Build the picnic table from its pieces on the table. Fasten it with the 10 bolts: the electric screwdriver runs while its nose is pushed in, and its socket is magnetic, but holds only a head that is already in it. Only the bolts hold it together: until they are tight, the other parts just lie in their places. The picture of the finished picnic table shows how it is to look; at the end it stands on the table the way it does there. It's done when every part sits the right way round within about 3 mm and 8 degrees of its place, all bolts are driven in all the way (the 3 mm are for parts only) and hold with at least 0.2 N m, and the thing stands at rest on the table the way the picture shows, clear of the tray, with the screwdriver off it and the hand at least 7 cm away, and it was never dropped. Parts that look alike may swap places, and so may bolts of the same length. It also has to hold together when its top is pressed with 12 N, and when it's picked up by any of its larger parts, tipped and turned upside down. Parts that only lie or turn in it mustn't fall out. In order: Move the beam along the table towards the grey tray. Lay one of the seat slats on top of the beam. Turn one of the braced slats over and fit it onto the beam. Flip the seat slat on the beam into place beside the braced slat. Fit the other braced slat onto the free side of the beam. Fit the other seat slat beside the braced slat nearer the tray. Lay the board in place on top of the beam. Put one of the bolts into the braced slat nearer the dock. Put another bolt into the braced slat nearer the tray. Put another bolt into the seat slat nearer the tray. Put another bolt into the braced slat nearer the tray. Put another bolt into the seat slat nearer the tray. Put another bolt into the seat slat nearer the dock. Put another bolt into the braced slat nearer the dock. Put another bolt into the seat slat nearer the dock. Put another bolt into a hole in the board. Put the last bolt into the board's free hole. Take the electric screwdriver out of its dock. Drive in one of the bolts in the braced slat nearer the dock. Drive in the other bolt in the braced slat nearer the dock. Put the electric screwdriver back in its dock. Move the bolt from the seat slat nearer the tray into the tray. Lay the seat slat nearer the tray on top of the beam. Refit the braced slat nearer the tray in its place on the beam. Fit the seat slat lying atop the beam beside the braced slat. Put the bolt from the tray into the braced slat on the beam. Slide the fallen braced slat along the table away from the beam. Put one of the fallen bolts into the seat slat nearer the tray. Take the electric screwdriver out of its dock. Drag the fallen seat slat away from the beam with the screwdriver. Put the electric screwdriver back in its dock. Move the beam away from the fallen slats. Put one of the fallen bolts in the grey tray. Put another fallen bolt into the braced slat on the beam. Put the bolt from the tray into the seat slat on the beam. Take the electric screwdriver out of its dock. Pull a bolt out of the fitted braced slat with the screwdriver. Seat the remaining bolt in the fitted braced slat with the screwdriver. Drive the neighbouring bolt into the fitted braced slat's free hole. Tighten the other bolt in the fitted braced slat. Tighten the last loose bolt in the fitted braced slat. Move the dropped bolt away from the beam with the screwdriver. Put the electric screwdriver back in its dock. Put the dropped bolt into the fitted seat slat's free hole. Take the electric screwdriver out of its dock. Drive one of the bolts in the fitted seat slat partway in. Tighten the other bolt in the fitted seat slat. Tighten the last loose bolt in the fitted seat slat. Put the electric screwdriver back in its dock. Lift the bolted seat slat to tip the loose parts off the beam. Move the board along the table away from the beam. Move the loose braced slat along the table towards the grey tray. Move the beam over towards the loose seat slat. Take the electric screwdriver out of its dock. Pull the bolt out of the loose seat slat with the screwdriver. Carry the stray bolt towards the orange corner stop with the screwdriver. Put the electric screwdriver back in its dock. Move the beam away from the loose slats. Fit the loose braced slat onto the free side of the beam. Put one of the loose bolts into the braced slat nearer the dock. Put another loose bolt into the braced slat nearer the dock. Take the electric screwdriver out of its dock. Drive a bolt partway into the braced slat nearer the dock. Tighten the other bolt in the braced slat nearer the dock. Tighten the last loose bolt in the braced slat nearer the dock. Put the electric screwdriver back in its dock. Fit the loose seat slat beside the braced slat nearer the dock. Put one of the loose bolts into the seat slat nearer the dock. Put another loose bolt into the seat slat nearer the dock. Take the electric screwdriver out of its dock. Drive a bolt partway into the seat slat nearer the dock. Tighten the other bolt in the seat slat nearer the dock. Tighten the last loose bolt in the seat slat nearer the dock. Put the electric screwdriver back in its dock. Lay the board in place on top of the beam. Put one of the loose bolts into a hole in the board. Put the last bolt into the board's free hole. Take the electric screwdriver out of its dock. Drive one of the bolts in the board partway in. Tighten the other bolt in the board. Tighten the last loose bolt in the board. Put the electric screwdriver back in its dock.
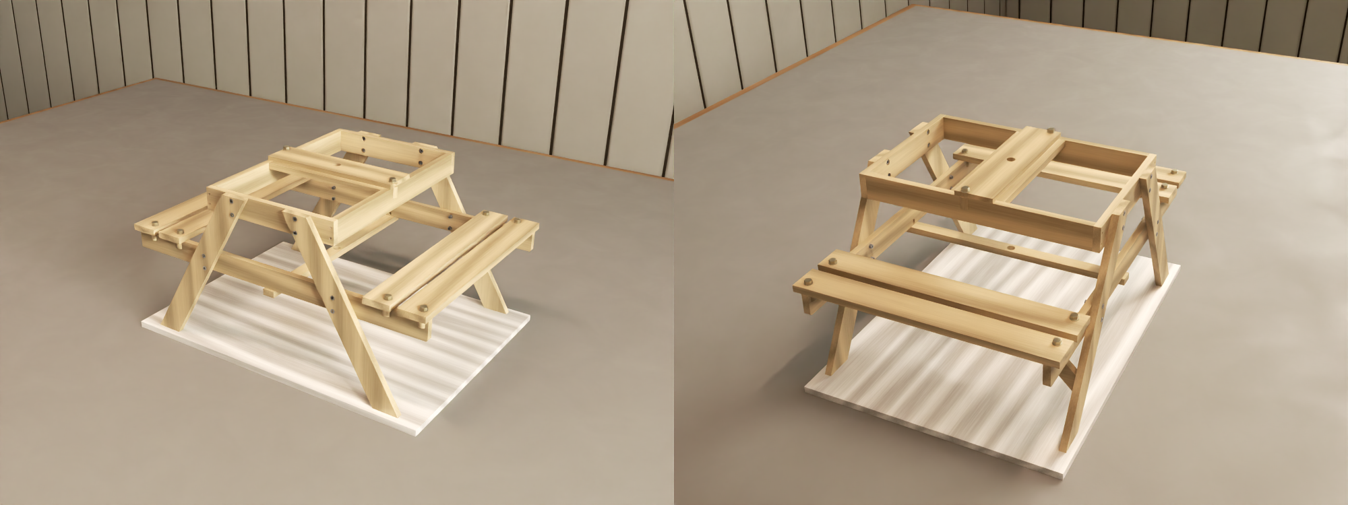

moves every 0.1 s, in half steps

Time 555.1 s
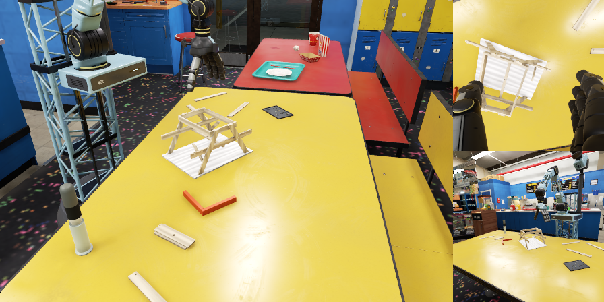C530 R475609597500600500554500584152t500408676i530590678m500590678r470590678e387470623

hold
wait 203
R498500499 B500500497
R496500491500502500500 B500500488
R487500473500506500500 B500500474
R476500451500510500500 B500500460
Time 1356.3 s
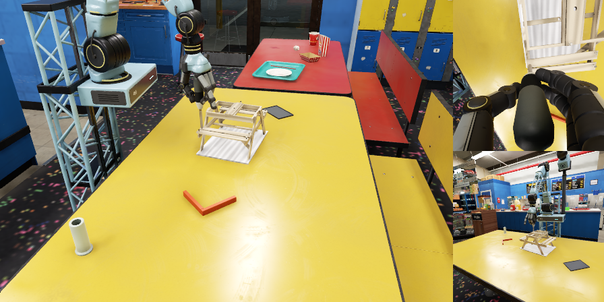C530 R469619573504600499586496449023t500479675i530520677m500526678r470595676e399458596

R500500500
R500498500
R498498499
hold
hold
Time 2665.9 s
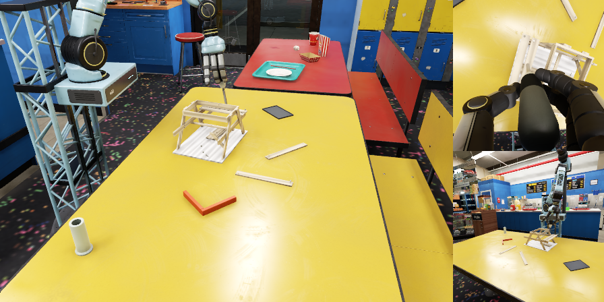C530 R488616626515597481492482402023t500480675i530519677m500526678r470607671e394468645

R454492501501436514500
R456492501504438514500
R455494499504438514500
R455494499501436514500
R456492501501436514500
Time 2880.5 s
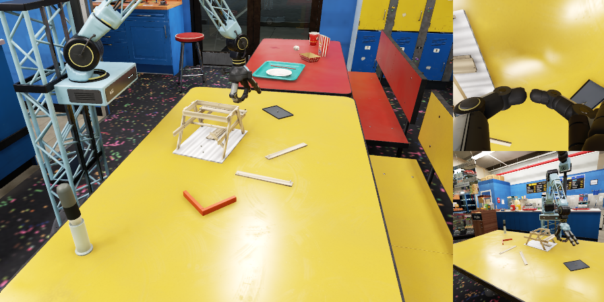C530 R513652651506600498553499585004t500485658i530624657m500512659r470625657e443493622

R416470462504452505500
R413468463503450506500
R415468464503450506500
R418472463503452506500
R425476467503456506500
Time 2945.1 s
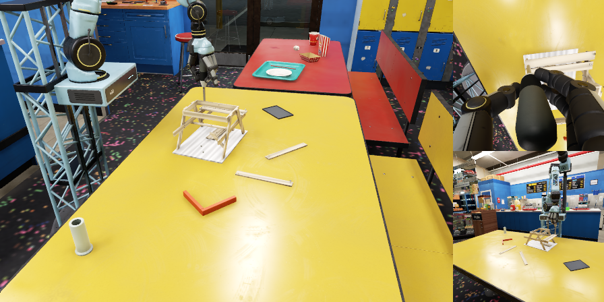C530 R470617634503600499585497447024t500478675i530518678m500526678r470595676e390463627

hold
hold
hold
hold
hold
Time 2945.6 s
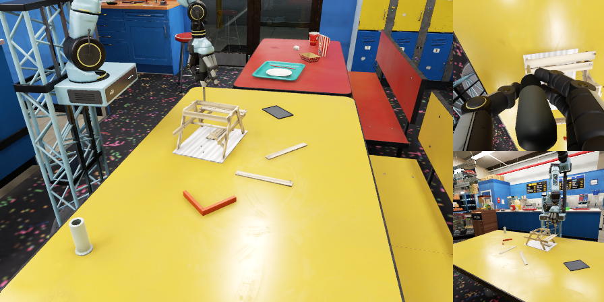C530 R470617634503600499585497447024t500478675i530518678m500526678r470595677e390463627

hold
hold
hold
hold
hold
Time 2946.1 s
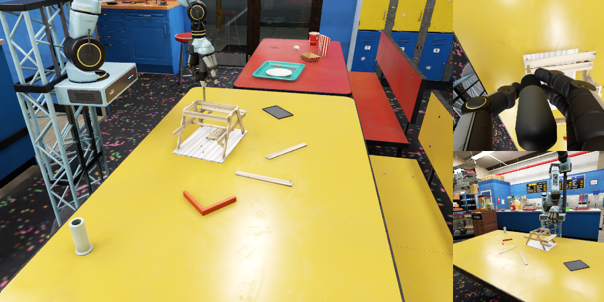C530 R470617634503600499585497447024t500478675i530518678m500526678r470595677e390463627

hold
hold
hold
hold
hold
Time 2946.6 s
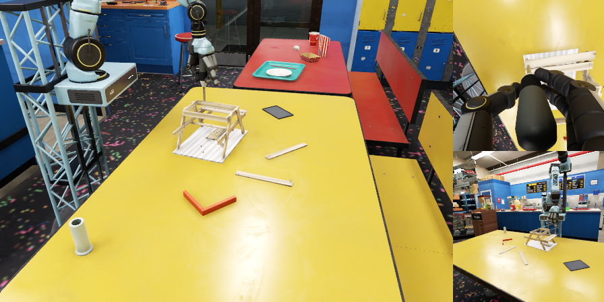C530 R470617634503600499585497447024t500478675i530518678m500526678r470595676e390463627

hold
Rt500522491
hold
hold
hold
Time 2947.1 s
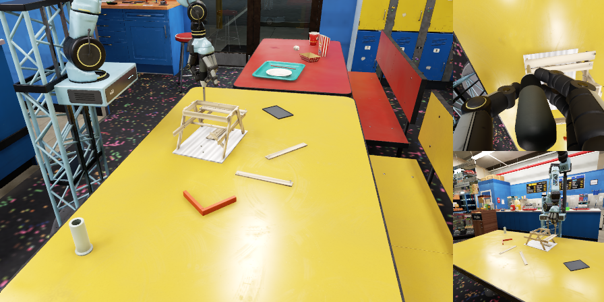C530 R470617634503600499585497447025t500478675i530518678m500526678r470595676e390463627

hold
hold
hold
hold
hold
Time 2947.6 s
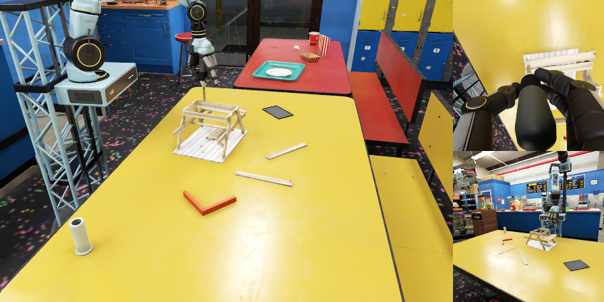C530 R470617634503600499585497447025t500478675i530518678m500526678r470595676e390463627

hold
hold
hold
hold
hold
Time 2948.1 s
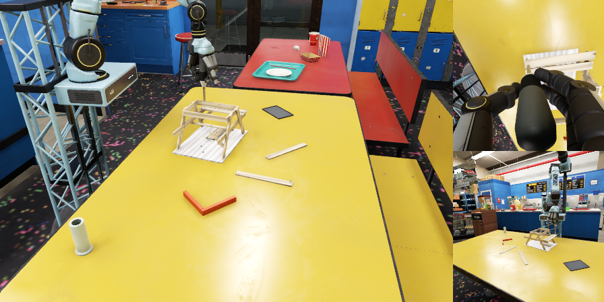C530 R470617634503600499585497447025t500478675i530518678m500526678r470595677e390463627

hold
hold
hold
hold
hold
hold
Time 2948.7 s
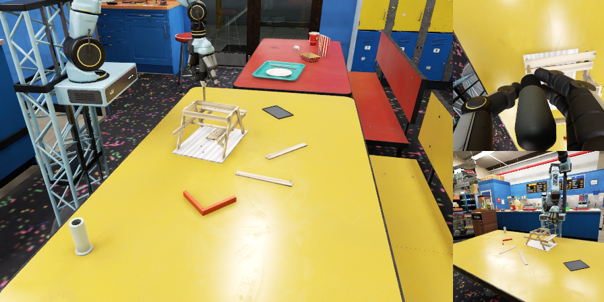C530 R470617634503600499585497447024t500478675i530518678m500526678r470595676e390463627

hold
hold
hold
hold
hold
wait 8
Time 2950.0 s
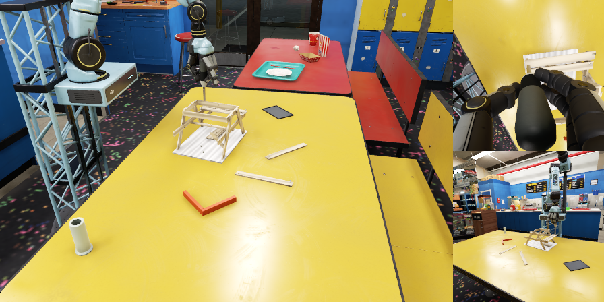C530 R470617634503600499585497447024t500478675i530518678m500526678r470595677e390463627

hold
hold
hold
hold
hold
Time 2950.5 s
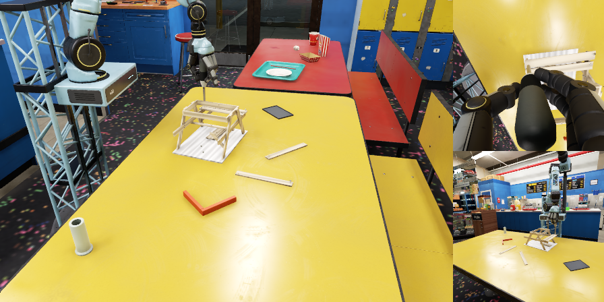C530 R470617634503600499585497447024t500478675i530518678m500526678r470595676e390463627

hold
hold
hold
hold
hold
hold
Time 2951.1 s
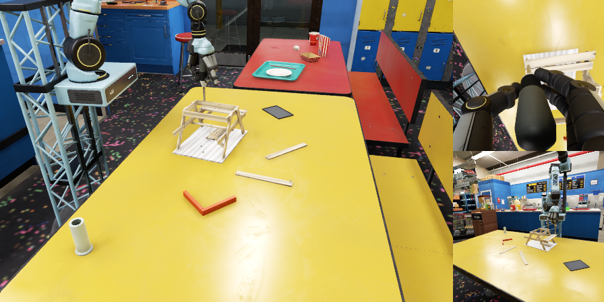C530 R470617634503600499585497447024t500478675i530518678m500526678r470595676e390463627

hold
hold
hold
hold
hold
hold
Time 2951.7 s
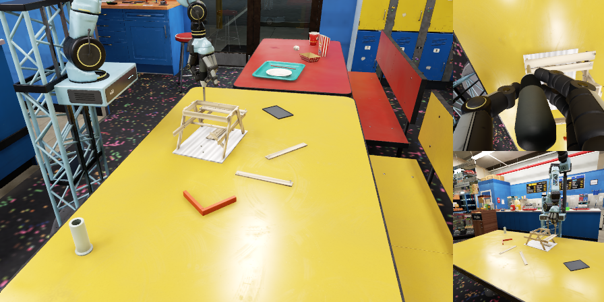C530 R470617634503600499585497447024t500478675i530518678m500526678r470595676e390463627

hold
hold
hold
hold
hold
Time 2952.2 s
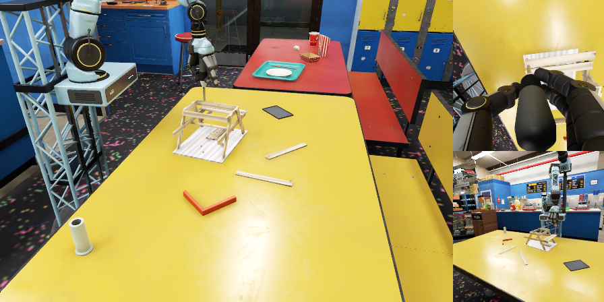C530 R470617634503600499585497447024t500478675i530518678m500526678r470595676e390463627

hold
hold
hold
hold
R498496499
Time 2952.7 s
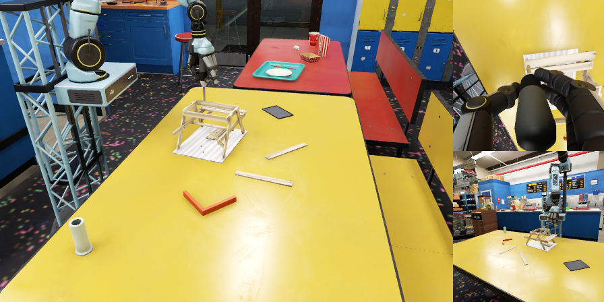C530 R470617634503600499585497447024t500478675i530518678m500526678r470595677e390463627

hold
hold
hold
hold
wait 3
R499498502
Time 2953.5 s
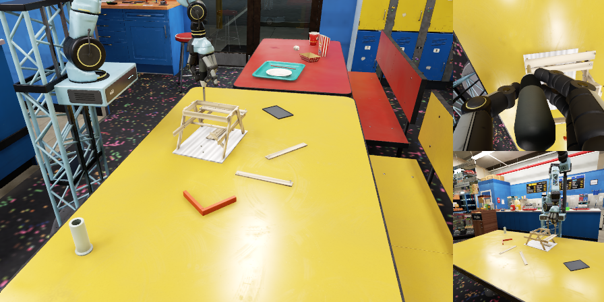C530 R470617634503600499585497447025t500478675i530518678m500526678r470595677e390463627

hold
R499498502
R499498502
R499498502
hold
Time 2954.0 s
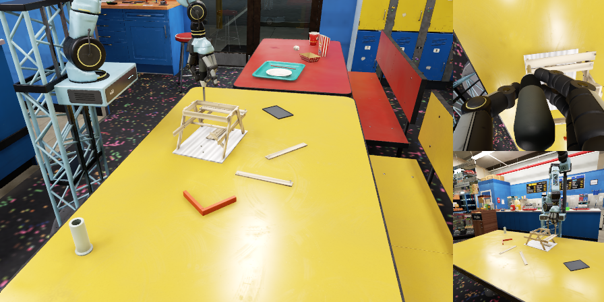C530 R470617634503600499585497447025t500478675i530518678m500526677r470595676e390463627

Ri500481492
hold
hold
hold
hold
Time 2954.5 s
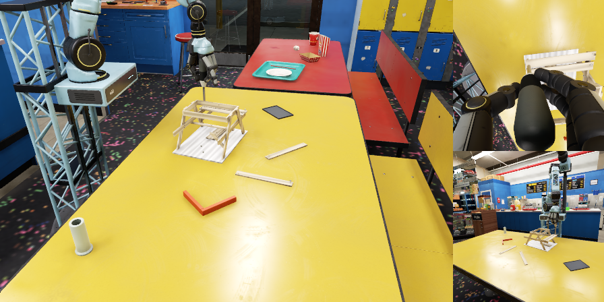C530 R470617634503600499585497447025t500478675i530518678m500526677r470595677e390463627

hold
hold
hold
hold
hold
hold
Rm500478492
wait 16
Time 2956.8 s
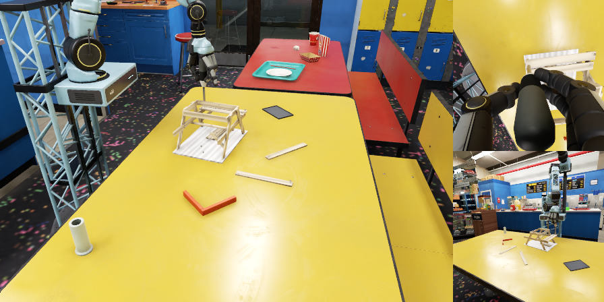C530 R470617634503600499585497447025t500478675i530518678m500526677r470595677e390463627

hold
hold
hold
hold
Rt500523490
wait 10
R499498502i500480491
hold
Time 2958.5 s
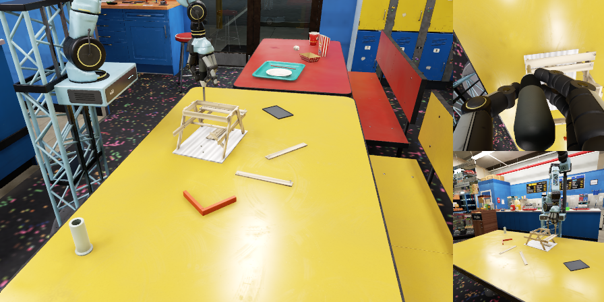C530 R470617635503600499585497447025t500478675i530518678m500526677r470595676e390463627

R497498501
hold
Ri500481492
hold
hold
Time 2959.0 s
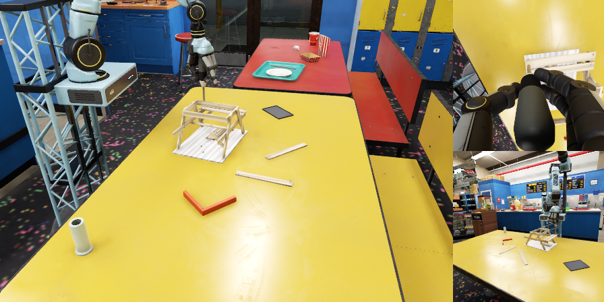C530 R469617635503600499585497447025t500478675i530518677m500526677r470595676e390463627

R500496500
hold
hold
hold
hold
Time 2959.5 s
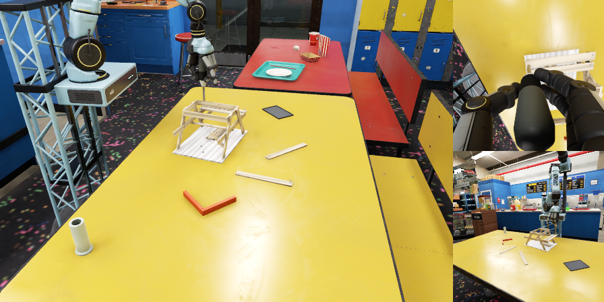C530 R470617635503600499585497447025t500478675i530518677m500526677r470595676e390463627

hold
hold
hold
hold
hold
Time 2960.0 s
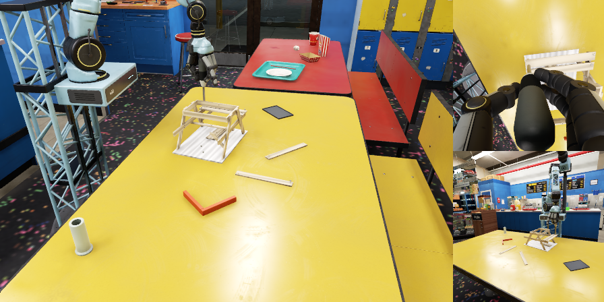C530 R470617635503600499585497447025t500478675i530518677m500526677r470595677e390463627

hold
hold
hold
hold
hold
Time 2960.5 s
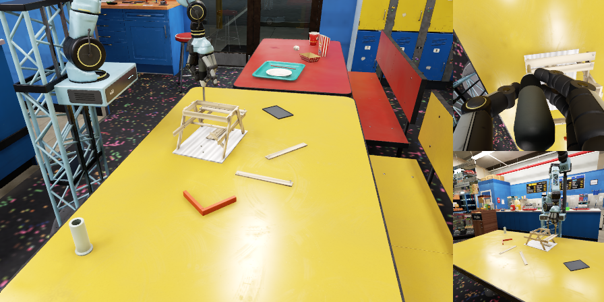C530 R470617635503600499585497447025t500478675i530518677m500526677r470595677e390463627

hold
hold
R498498499
hold
hold
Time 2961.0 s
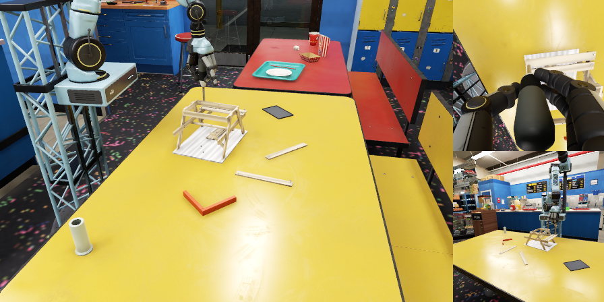C530 R469617635503600499585497447025t500478675i530518677m500526677r470595676e390463627

hold
hold
hold
hold
hold
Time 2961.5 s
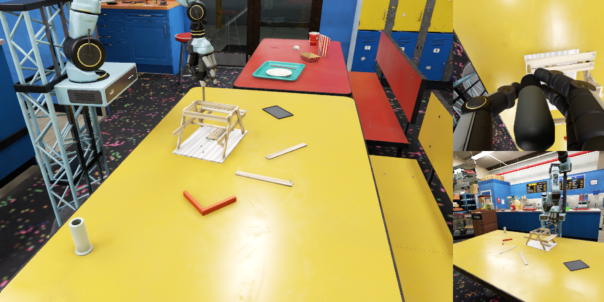C530 R469617635503600499585497447025t500478675i530518677m500526677r470595677e390463627

hold
hold
hold
hold
hold
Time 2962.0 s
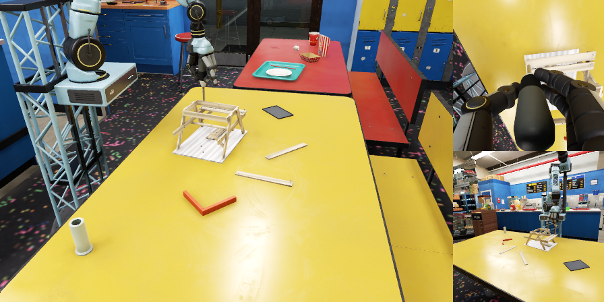C530 R469617635503600499585497447025t500478675i530518677m500526677r470595677e390463627

hold
hold
hold
hold
hold
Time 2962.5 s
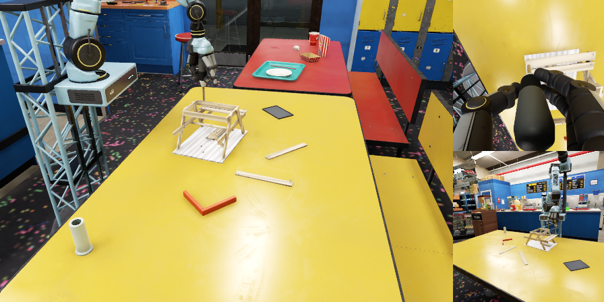C530 R469617635503600499585497447025t500478675i530518677m500526677r470595676e390463627

hold
R501498498
hold
hold
hold
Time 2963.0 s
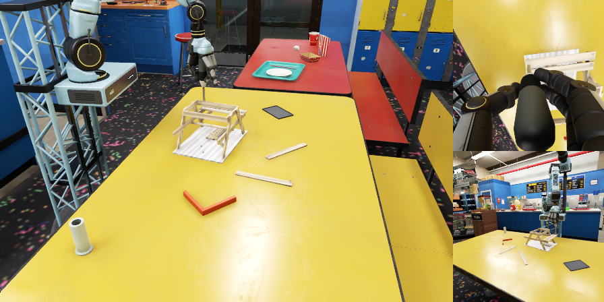C530 R470617634503600499585497447024t500478675i530518677m500526677r470595677e390463627

hold
hold
hold
hold
hold
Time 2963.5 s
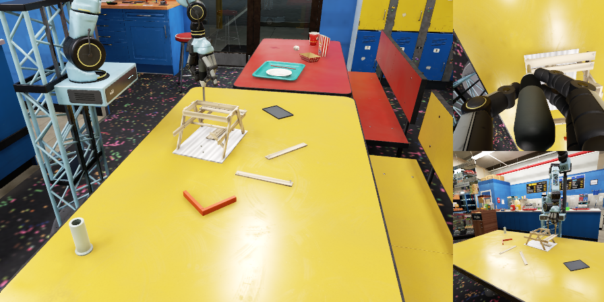C530 R470617634503600499585497447024t500478675i530518677m500526677r470595676e390463627

hold
hold
hold
hold
hold
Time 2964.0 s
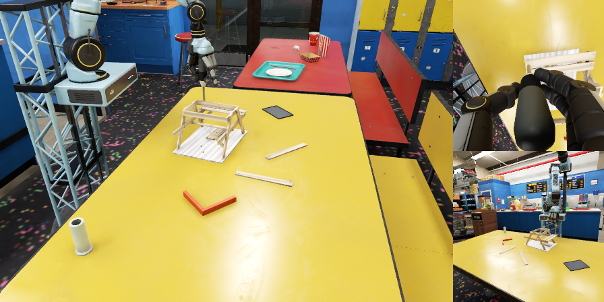C530 R470617634503600499585497447024t500478675i530518677m500526677r470595676e390463627

hold
hold
hold
R500498500
R500500500
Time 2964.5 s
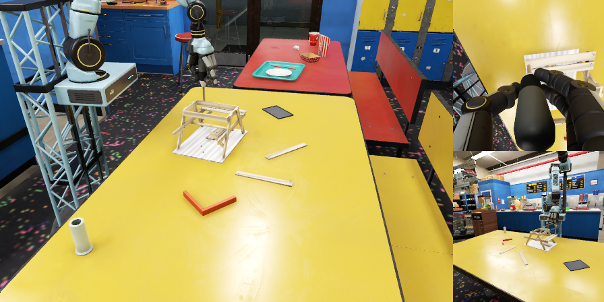C530 R470617634503600499585497447024t500478675i530518677m500526677r470595677e390463627

R501502498
hold
hold
hold
hold
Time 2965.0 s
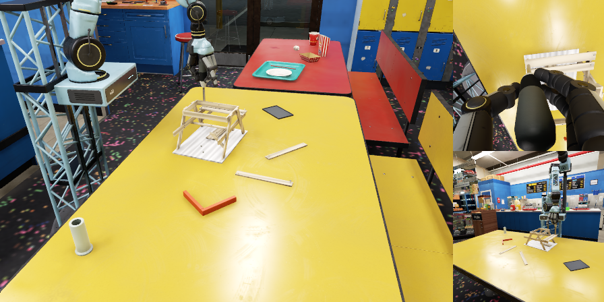C530 R470618634503600499585497447024t500478675i530518677m500526677r470595676e390463627

hold
hold
hold
hold
hold
hold
